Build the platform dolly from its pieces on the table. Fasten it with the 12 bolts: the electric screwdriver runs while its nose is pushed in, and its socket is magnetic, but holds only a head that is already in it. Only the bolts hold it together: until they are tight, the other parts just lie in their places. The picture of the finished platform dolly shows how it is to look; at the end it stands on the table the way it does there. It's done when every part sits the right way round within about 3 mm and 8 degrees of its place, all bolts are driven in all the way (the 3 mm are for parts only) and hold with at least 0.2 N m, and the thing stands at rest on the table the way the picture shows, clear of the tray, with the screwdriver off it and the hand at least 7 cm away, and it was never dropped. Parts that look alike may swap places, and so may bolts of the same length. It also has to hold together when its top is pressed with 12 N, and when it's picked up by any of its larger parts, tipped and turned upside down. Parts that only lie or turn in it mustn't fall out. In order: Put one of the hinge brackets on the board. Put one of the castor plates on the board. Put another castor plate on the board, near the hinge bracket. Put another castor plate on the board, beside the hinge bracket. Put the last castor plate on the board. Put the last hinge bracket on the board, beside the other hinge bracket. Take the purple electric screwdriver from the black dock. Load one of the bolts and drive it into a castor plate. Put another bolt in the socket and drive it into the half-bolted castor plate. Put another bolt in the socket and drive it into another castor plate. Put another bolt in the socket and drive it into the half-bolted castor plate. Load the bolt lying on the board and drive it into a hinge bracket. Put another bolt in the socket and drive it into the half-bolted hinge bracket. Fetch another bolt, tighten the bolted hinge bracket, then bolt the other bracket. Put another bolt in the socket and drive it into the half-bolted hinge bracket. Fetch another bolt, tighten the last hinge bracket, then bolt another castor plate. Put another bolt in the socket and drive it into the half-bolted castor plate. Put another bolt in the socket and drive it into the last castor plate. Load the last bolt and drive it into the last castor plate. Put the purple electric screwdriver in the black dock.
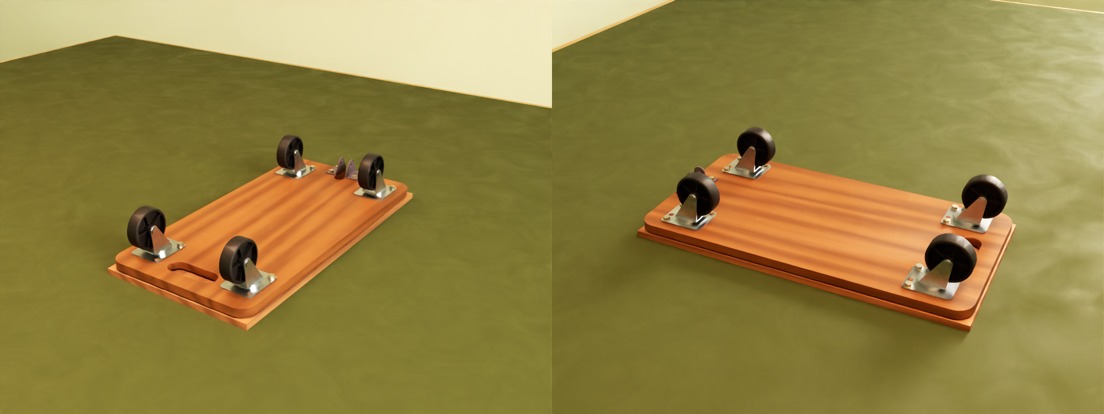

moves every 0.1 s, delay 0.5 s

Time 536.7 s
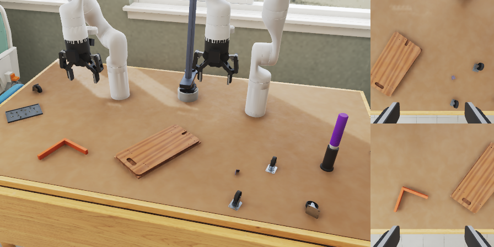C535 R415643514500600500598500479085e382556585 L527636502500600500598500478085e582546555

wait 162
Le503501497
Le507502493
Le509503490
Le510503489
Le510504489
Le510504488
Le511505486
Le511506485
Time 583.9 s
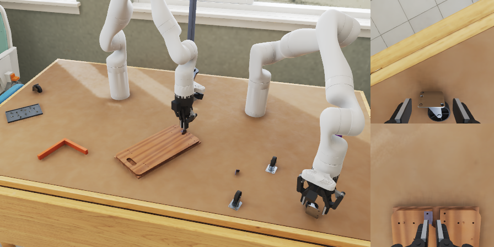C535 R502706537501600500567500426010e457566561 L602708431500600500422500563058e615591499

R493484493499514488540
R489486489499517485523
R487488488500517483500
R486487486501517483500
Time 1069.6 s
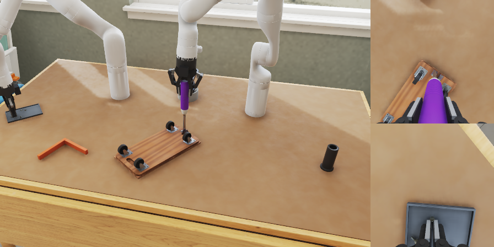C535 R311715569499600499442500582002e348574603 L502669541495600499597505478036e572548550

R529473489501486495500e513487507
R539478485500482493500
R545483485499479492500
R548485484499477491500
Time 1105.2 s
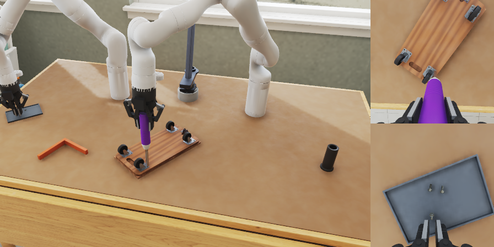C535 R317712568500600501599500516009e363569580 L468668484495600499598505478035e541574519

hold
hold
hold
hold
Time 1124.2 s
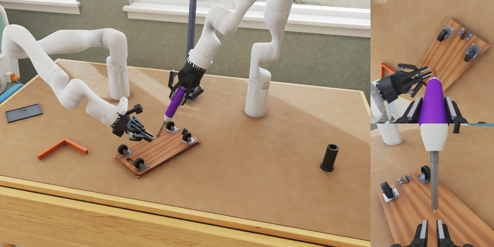C535 R467702511576565509511501401013e348622548 L495661514454589493587543477035e586546553

R468500516508509506500 L472493477500500490500
R467501514508509507500 L473494478500500490500
R464501515508510507500 L473496480500500491500
R462501516509512507500 L475500480501500491500
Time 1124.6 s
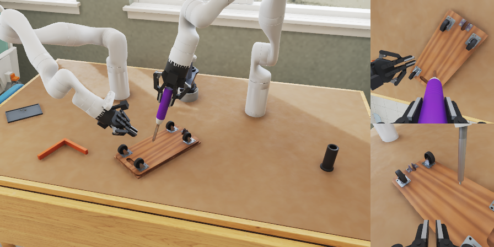C535 R450701518570571509497515401009e343612559 L484657504470595496593529478035e574550543

R457501518509513508500 L480508484501500493500
R455502521510514509500 L486516489500500495500
R452501522510515510500e504474531 L492522494
R451501522509515510500 L497522498
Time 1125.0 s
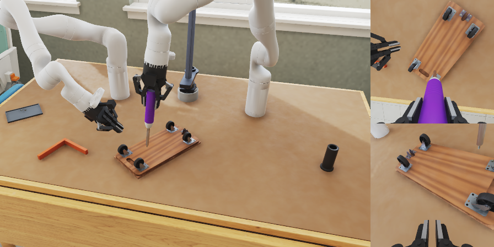C535 R436701524564576508481525405009e341602569 L472654495485599497597514478035e556560531

R451501521508516509500 L500518499500500500500
R452501522509516509500 L501512500
R452501522508517509500 L500505500
R452500521507517510500
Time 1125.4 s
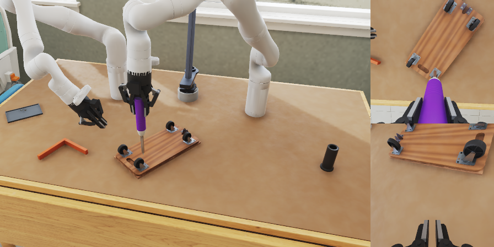C535 R417702533556583506459534415009e342591582 L464659489495600499598505479035e540571524

R451501521507517509500
R451501520507517509500
R451502521506517509500
R452501521505517509500
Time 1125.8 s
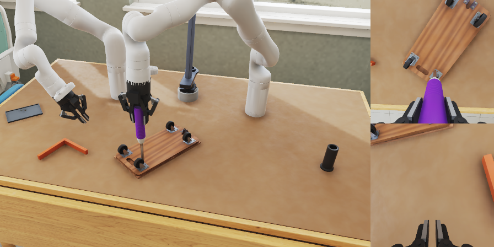C535 R397702542546589505436537432009e344581594 L464666489495600499598505478035e538574522

R451501522505518509500
R451501521505518509500e508492513
R451501521504518509500
R451501522503518509500
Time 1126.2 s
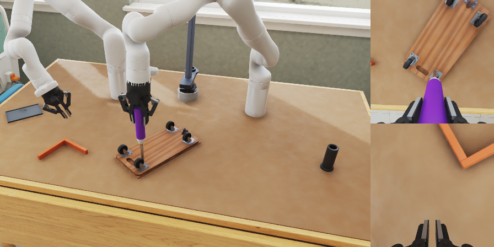C535 R376702551535594503417533455009e349573603 L464666489495600499598505479035e538574522

R451501521502518509500
R452501521502518509500
R452500521502519509500
R452500522502519509500
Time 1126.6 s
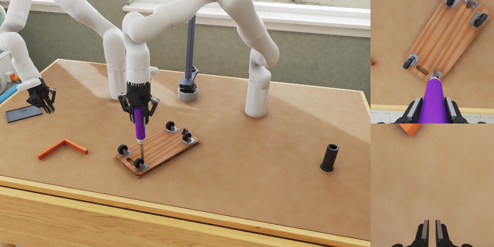C535 R355703560524597502405524481009e353569610 L464666489495600499598505479035e538574522

R456503519501517508500
R463507517500514507500e494505506
R473513513500510505500
R483517508500507503500
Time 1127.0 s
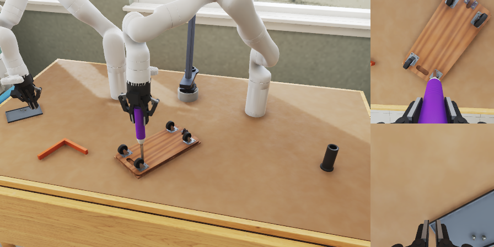C535 R334703570512599500401512509009e355567613 L464666489495600499598505479035e538574522

R492516502500503502500
R498513500
R500506499
R501503500
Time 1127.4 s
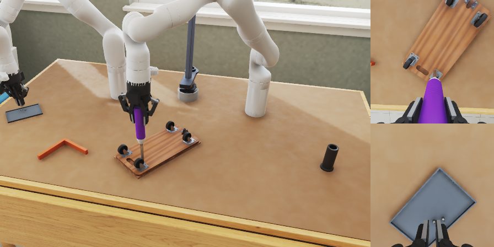C535 R317705578502600500405502532009e354568616 L464666489495600499598505479035e538574522

hold
hold
hold
hold
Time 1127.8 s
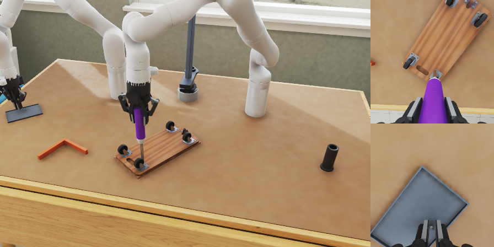C535 R313711579500600500407500536009e350571615 L464666489495600499598505479035e538574522

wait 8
R500502500 L501501499
R500504500 L502502499
R501507501 L502503499
R500507500 L500502500
R500506500
R500504499 L500500500
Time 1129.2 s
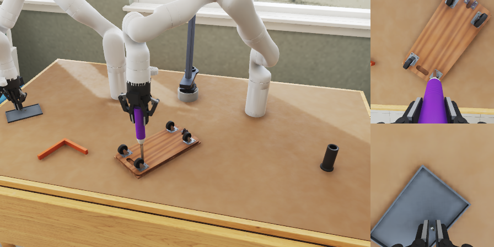C535 R314712579500600500407500536009e350571614 L464666489495600499598505479035e538574522

L501500500
R501501500500500500491
L501499501
L499499501
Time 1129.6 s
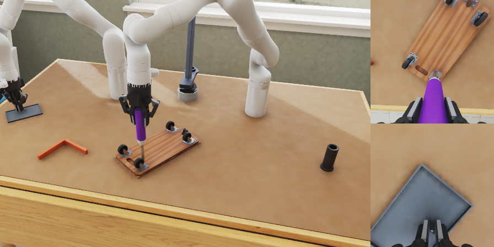C535 R314714579500600500407500536009e348573614 L464667488495600499598505479035e538574522

hold
hold
hold
L501500499
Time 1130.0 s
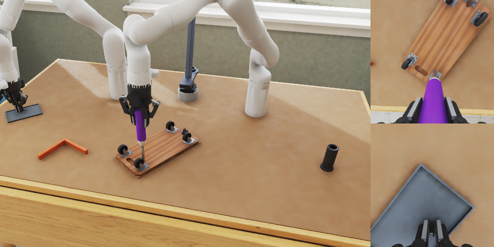C535 R314715579500600500407500536006e348573614 L464668488495600499598505479035e538574522

L501501499
hold
L500500500
hold
